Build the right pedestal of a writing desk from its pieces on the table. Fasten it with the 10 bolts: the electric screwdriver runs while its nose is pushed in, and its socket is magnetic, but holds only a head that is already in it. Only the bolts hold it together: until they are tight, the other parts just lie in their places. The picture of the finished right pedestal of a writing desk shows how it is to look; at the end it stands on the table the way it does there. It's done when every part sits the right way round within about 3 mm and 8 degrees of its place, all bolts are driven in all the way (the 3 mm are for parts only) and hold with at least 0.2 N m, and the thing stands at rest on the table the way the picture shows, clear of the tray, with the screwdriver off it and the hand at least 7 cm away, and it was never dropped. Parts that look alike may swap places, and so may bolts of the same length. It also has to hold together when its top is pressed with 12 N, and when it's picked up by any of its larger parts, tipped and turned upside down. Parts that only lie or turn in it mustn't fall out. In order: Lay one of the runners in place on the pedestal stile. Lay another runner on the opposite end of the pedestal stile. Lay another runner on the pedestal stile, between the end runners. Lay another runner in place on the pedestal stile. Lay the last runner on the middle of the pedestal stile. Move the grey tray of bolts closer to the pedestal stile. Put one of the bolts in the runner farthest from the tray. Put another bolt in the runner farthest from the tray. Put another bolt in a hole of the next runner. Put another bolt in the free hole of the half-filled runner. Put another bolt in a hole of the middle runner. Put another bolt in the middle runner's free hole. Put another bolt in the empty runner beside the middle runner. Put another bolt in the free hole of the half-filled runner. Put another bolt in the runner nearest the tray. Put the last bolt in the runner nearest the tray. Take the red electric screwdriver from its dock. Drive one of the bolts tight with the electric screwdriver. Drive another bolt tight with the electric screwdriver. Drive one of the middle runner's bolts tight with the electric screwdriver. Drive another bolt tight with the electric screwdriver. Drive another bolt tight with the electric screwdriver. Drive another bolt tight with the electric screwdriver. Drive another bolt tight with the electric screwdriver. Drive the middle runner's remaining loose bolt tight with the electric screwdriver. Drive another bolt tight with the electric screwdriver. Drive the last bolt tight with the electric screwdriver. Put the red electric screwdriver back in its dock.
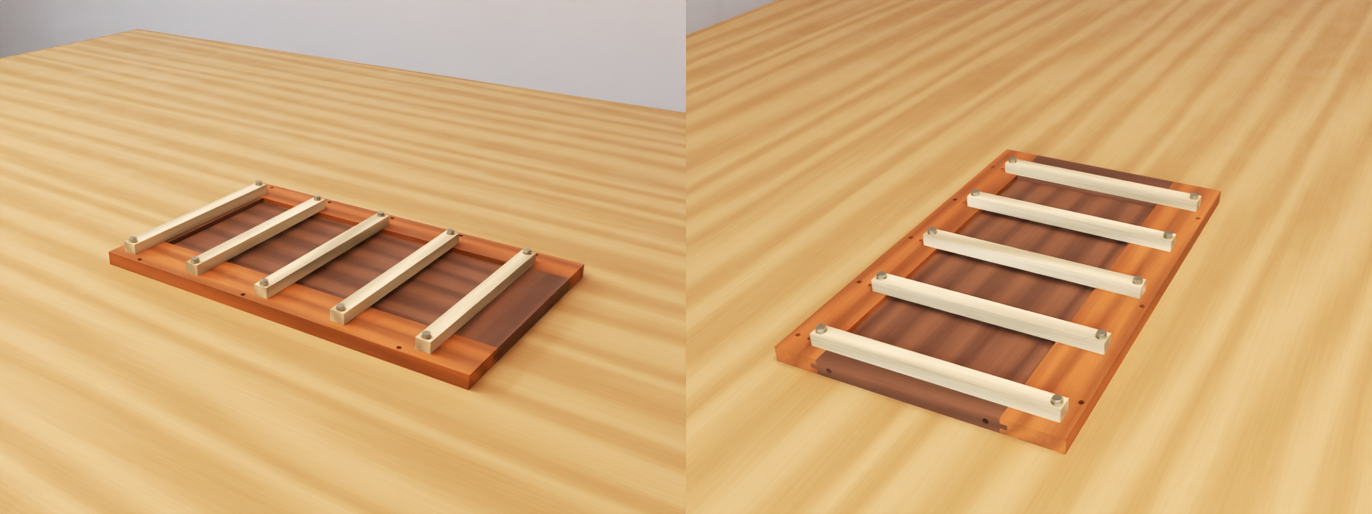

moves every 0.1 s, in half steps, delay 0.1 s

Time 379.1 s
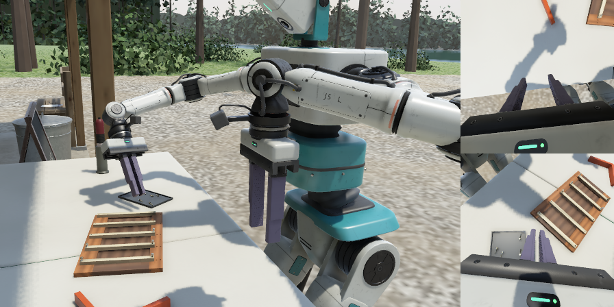C517 R435622543538580453427494432010e467552621 L516591421500600500463500593056e584537392

R499510504
R498502501502500501500
R498500499
hold
hold
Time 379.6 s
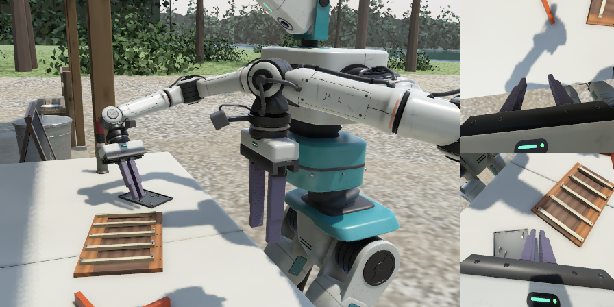C517 R435624545540579454424500435010e466553619 L516591421500600500463500593056e584537392

hold
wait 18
R503502503
R509502507500498500500
R515502513500494500500
R521504521500492500500e506492514
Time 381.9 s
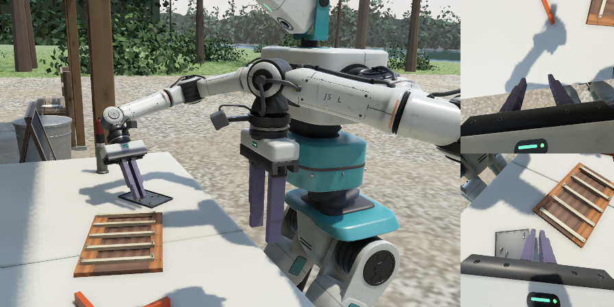C517 R436625546540579454425500434010e467553620 L516591421500600500463500593056e584537392

R525508524500492500500
R525510522500492500500
R520514518500492500500
R511514512
R505514505501498498500
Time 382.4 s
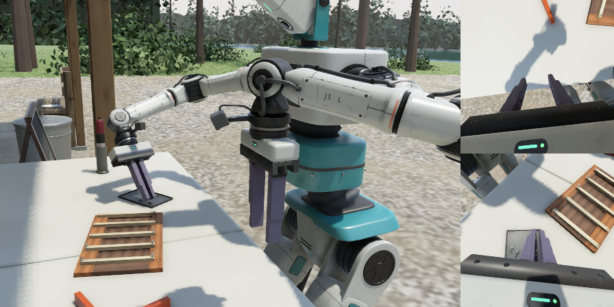C517 R442627551543580457430499429010e469552624 L516591421500600500463500593056e584537392

R501514502
R502510501
R500506500
R500508500
hold
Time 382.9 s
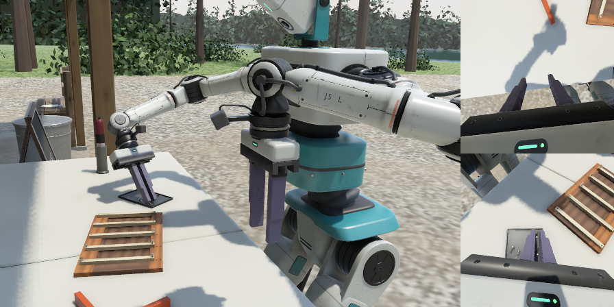C517 R442629551544579457430500428010e469553624 L517591421500600500463500593056e584537392

R501504498
R501502498499500502490
hold
hold
hold
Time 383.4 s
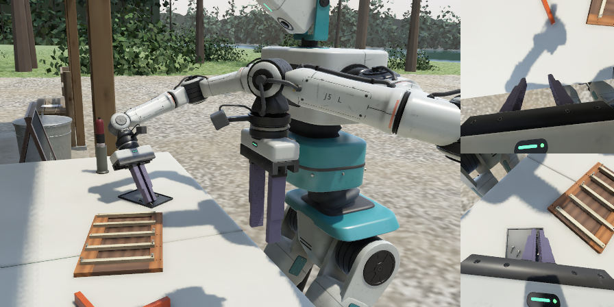C517 R442630552543579458430500428006e469553624 L517591421500600500463500593056e584537392

hold
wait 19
R498496499
R499488498500498500500
R496476491495492505500
R494466484488484513500
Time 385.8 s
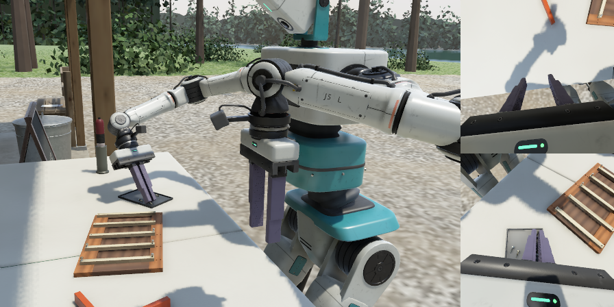C517 R442629551544579458431500428006e469553624 L516591421500600500463500593056e584537392

R489460474479472521500
R483458464471460529500
R478460452467452536500
R475462447466450540500
R475470443465448544500e487498480
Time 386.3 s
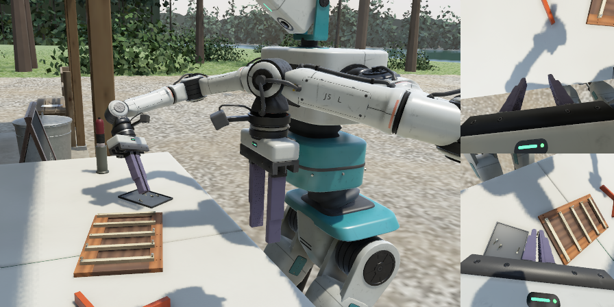C517 R439619543539579453459469414006e468551623 L516591421500600500463500593056e584537392

R473480440464446546500
R472488438466448547500
R472496436470448548500
R471496434469448550500
R472498436471448552500
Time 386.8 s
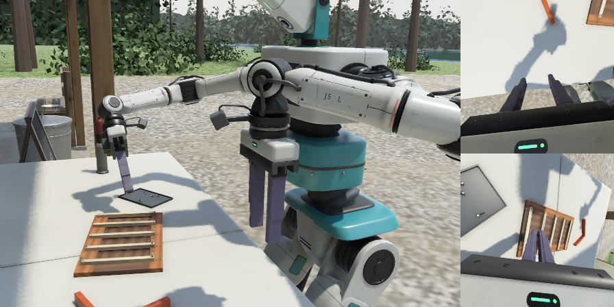C517 R431613526530578445523438425006e464553616 L516591421500600500463500593056e584537392

R472500436473450553500
R470502436473450553500e488512461
R470506436474450555500
R470510436476450556500
R474518439478452556500
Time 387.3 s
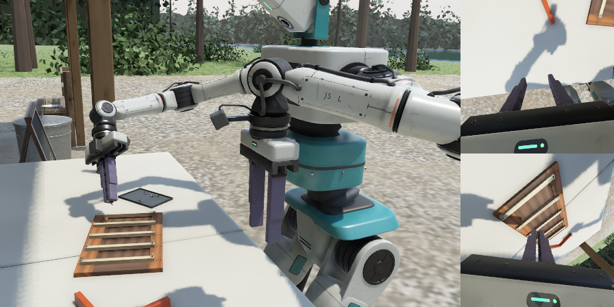C517 R423614508521575437581450468006e461558605 L516591421500600500463500593056e584536392

R475526443480454555500
R478528452484462549500
R484528462487470540500
R489522474490480526500
R493518488496490513500
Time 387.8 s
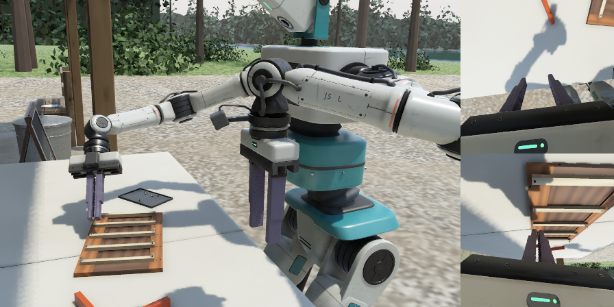C517 R417620494513571431599492511006e461565594 L516591421500600500463500593056e584537392

R497510495498496506500
R498504499499498504500
hold
hold
hold
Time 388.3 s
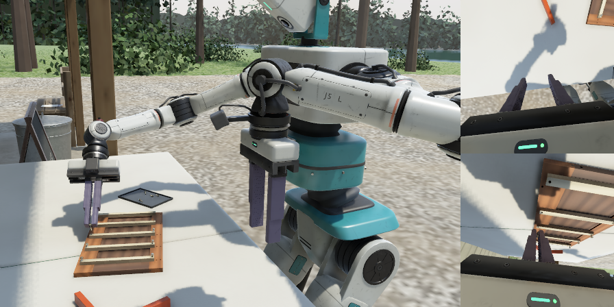C517 R416623492511571430599500516006e461566592 L516591421500600500463500593056e584537392

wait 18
R500502500499500504500
R500506500500500508500
R499508502499500510500
R501510502499500510500
R501510502500500508500e501498513
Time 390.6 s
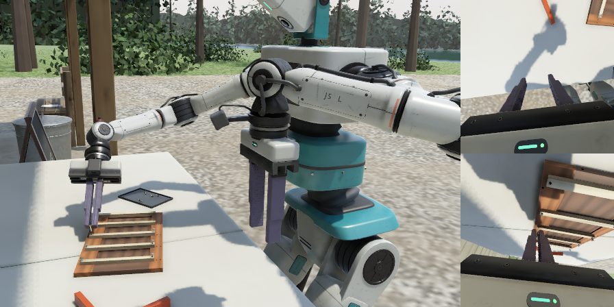C517 R416624492508571430599505516006e462567594 L516591421500600500463500593056e584537392

R500508500498500506500
R498506499
R500506500
R500506500
hold
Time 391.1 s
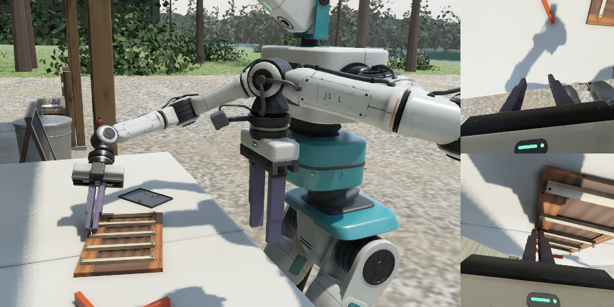C517 R416626492505570429598509516006e463568595 L516591421500600500463500593056e584537392

R500504500
hold
hold
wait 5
R500502500
R500504500500500500514
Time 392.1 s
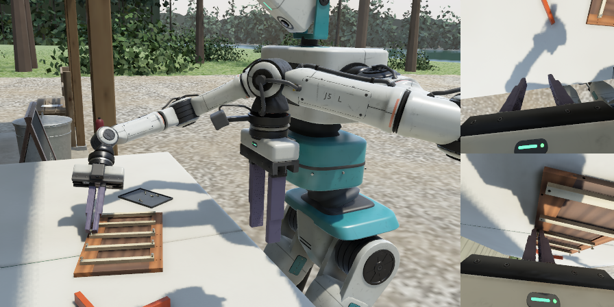C517 R416627492505571429598509516006e463568595 L516591421500600500463500593056e584537392

R500502500500500500508
hold
hold
hold
hold
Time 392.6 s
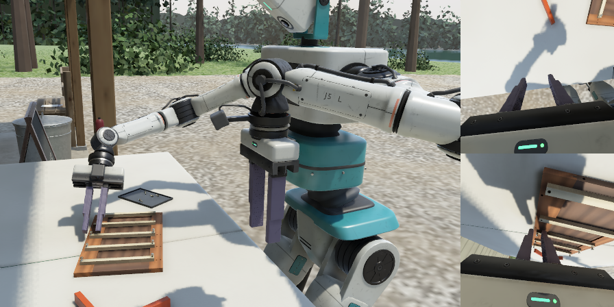C517 R416627492505571429598509516015e463568595 L516591421500600500463500593056e584537392

hold
hold
hold
hold
hold
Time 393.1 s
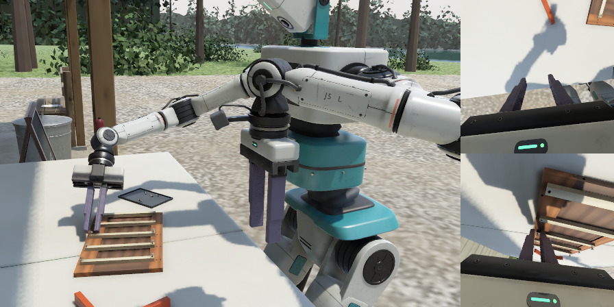C517 R416627492505571429598509516014e463568595 L516591421500600500463500593056e584537392

hold
hold
hold
hold
hold
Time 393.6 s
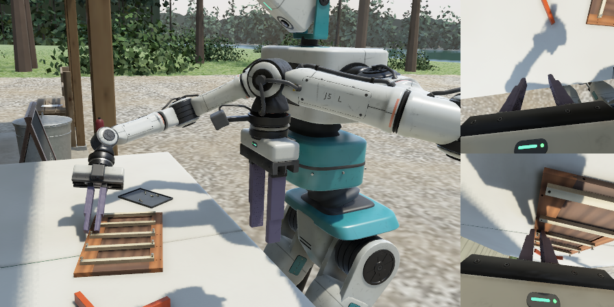C517 R416627492505571429598509516014e463568595 L516591421500600500463500593056e584537392

hold
hold
hold
hold
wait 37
R501496502
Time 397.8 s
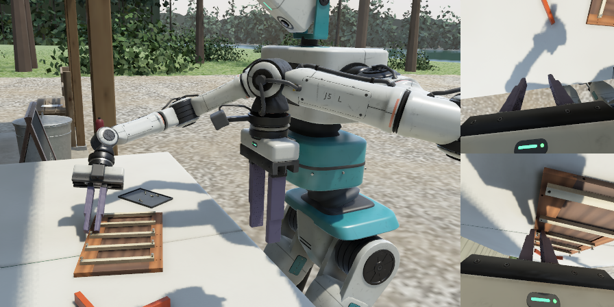C517 R416627492505571429598509516014e463568595 L516591421500600500463500593056e584537392

R500490506
R499484510501502498500
R500478515502506492496
R499474525502514484500
R500472535503524474500
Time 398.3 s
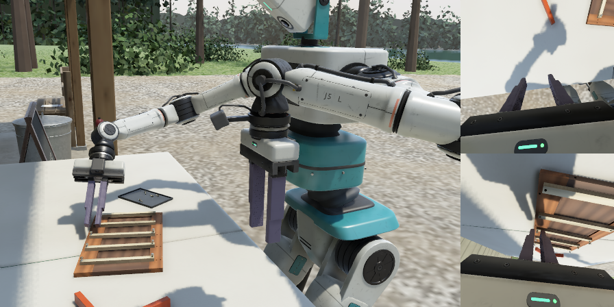C517 R416623495505571430599505512014e463566598 L516591421500600500463500593056e584537392

R503474547505534462506
R506476554507542454500
R506478558508548450500
R506480560508550448500
R505484562508550448500e509474542
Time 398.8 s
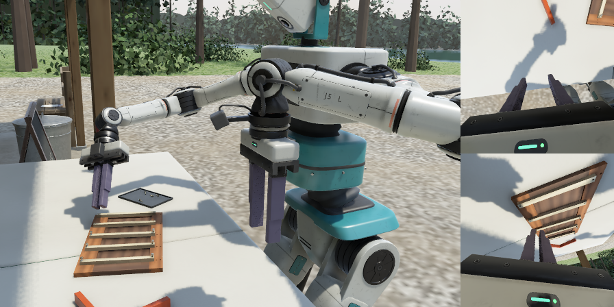C517 R417616509507573432591467474010e464562608 L516591421500600500463500593056e584537392

R505490562508550448500
R507496562510550449500
R509498565510550449500
R507500564510552449500
R507502564512552449500
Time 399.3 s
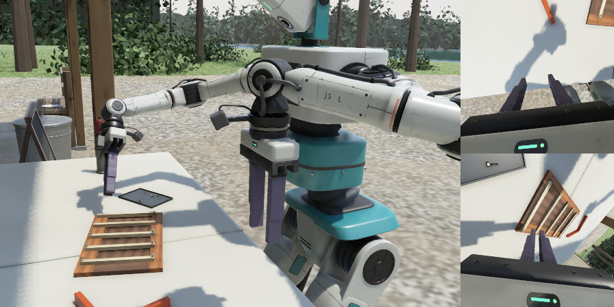C517 R419614527510575434543437435010e468556620 L516591421500600500463500593056e584537392

R507502564512552449500
R507500562512552451500
R507502562512554451500
R507502562514554452500e515478527
R505504562513552454500
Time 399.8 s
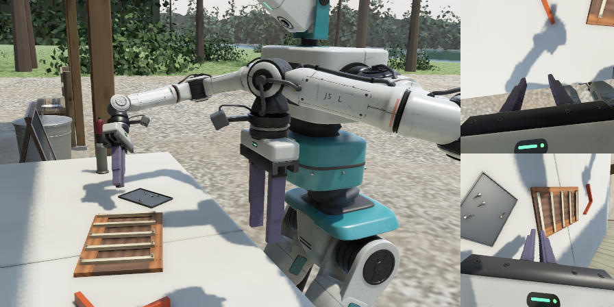C517 R421614544513576437474441423010e473552628 L516591421500600500463500593056e584537392

R505508562513552454500
R507516564514554452500
R505520562515554454500
R506524560514552456500
R505526555513548460500
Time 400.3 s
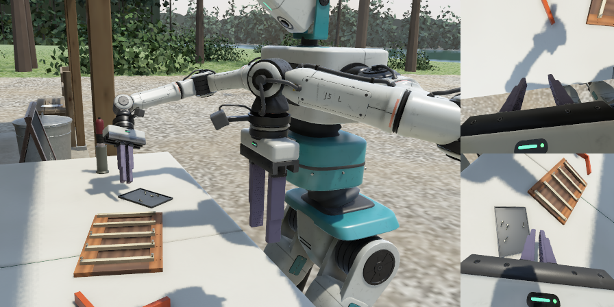C517 R422618562516578440420474446010e477549634 L516591421500600500463500593056e584537392

R504524545511540468500
R504522530509530476500
R503520519506518485500
R502514509504508495500
hold
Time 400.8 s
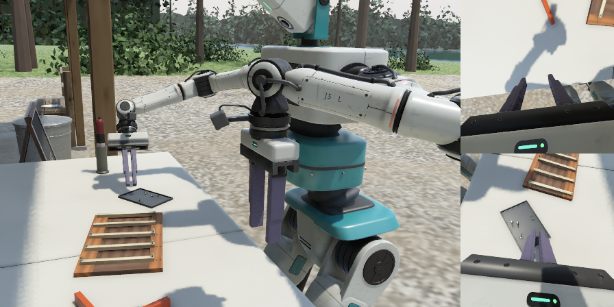C517 R423624571517579441404500471010e478549636 L516591421500600500463500593056e584537392

R500502500500500500500
hold
hold
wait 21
R501500502
R507500504500502500500
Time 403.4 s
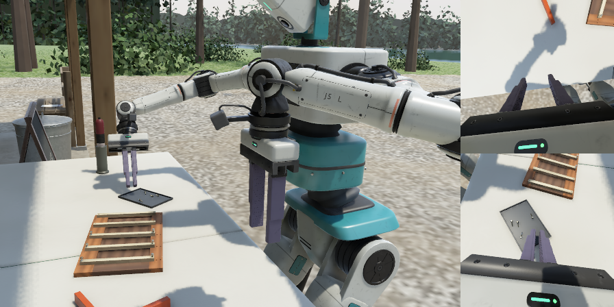C517 R423624571517579441404500471010e479549636 L516591421500600500463500593056e584537392

R515502504500504500500
R527504508500506500500
R533508509500508500500
R532510511500508500500
R526512510500506500500
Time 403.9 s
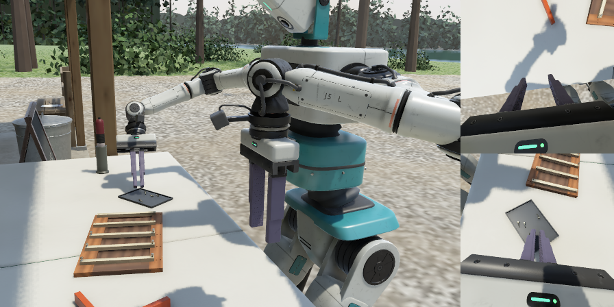C517 R429626573514579441403500477010e484547641 L516591421500600500463500593056e584537392

R517514505501504498500
R510514503501502498500
R504512501
R502510501
R500508500
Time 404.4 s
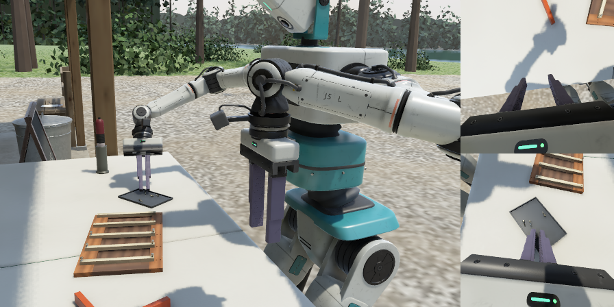C517 R433629574513579441402500479010e487546643 L516591421500600500463500593056e584537392

R500506500
hold
hold
R500502500500500500490
hold
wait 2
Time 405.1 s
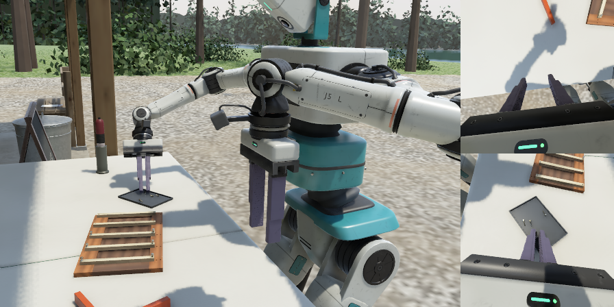C517 R433630574513579440402500479006e487546643 L516591421500600500463500593056e584537392

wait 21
R500496500
R501488498501500502500
R503474488504496509500
R507464477508492515500
R511456462518488526500
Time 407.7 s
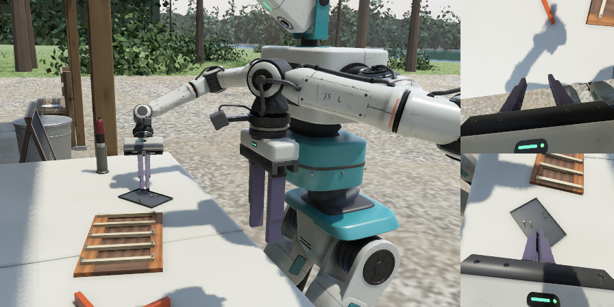C517 R433627573511581442402497478006e488545644 L516591421500600500463500593056e584537392

R517454447523482536500
R521458433530478542500
R523468427534474543500
R522480421537472544500e444514457
R523490419540472542500
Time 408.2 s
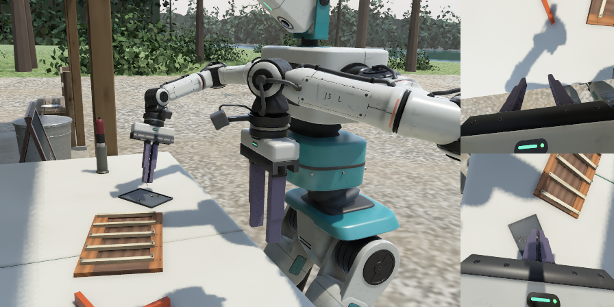C517 R438617558491593464413474457006e486542644 L517591421500600500463500593056e584537392

R523494417542474541500
R523496417543474539500
R522498415545474538500e410532335
R524504415548474535500
R525510418550474531500
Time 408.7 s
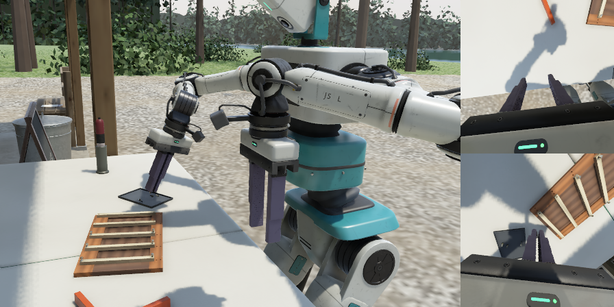C517 R445615535460592496441471425006e462551612 L516591421500600500463500593056e584536392

R527518420550476529500e480514305
R525522432543480525500e498490325
R520526445534486518500e513478358
R512524464524490509500e517482405
R508518479512494503500e513488448
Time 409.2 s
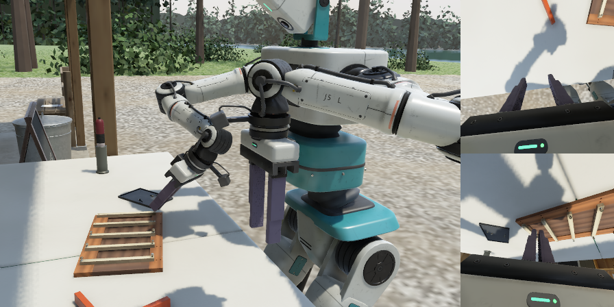C517 R451620516437574522462495408006e457552564 L516591421500600500463500593056e584537392

R504512493504496501500
hold
hold
hold
hold
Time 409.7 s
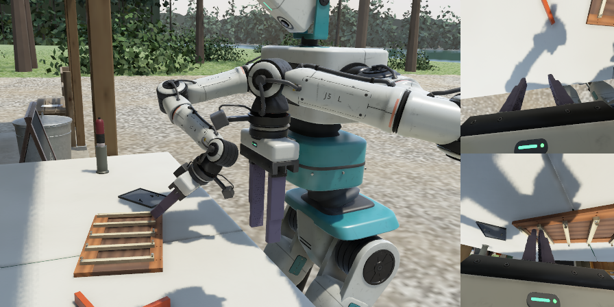C517 R452623514434571525465500406006e459550557 L516591421500600500463500593056e584537392

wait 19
R501500498499502502500
R501502498495502503500
R499506498491500504500
R499508496489500503500
R501510496491500504500
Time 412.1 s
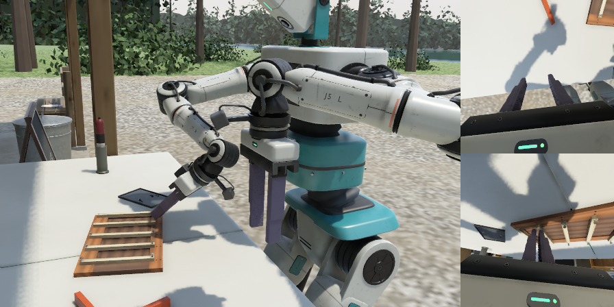C517 R452624513433571522464495407006e459551558 L516591421500600500463500593056e584537392

R499510498493500504500
R499508498495500503500
R500506500
R502506501
R500506500
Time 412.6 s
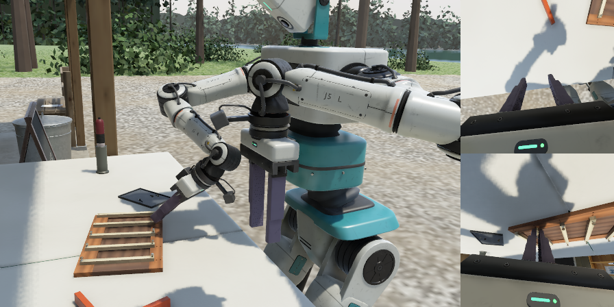C517 R452626512432571518464490407006e459553559 L516591421500600500463500593056e584537392

R500504500
R500502500
hold
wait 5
R500502500
hold
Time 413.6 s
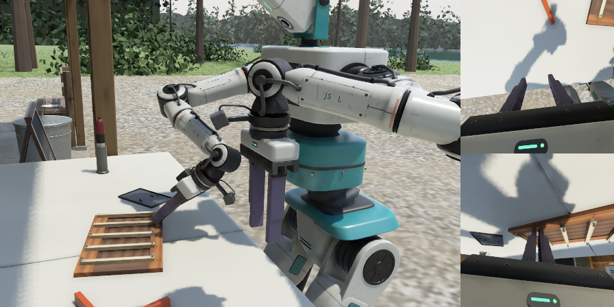C517 R452627512432571518464490407006e459553559 L516591421500600500463500593056e584537392

R501502498500500500515
R501502498500500500507
hold
hold
hold
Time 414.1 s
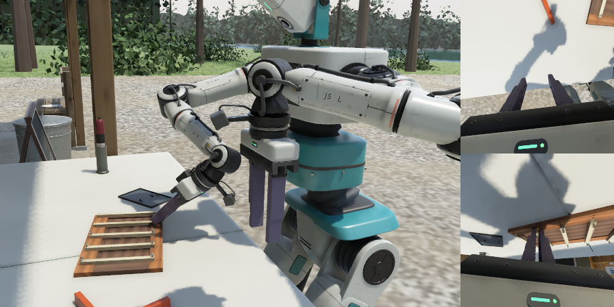C517 R452627512432571519464490407013e459554558 L516591421500600500463500593056e584537392

hold
hold
hold
hold
hold
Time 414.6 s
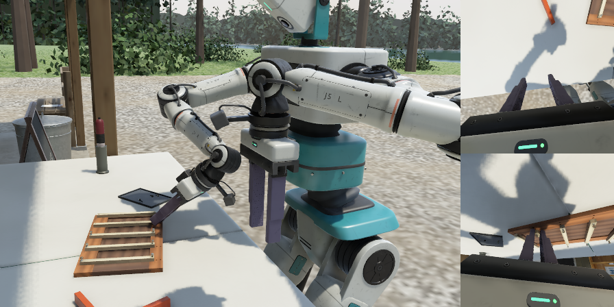C517 R452627512432571518464490407013e459554558 L516591421500600500463500593056e584537392

hold
hold
hold
hold
hold
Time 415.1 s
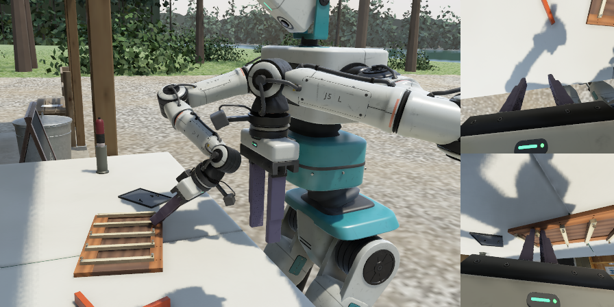C517 R452627512432571518464490407013e459554558 L516591421500600500463500593056e584537392

hold
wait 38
R502496501
R504490499
R504484499499500498500
R503478503495500495497e490480514
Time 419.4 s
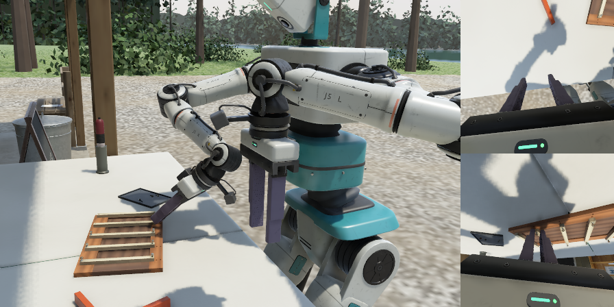C517 R453626512432571518464490407013e459553558 L516591421500600500463500593056e584537392

R496474513489502487507
R487470523482504476500
R474472540475506464500
R465478550471508456500
R461486558468508451500e512472672
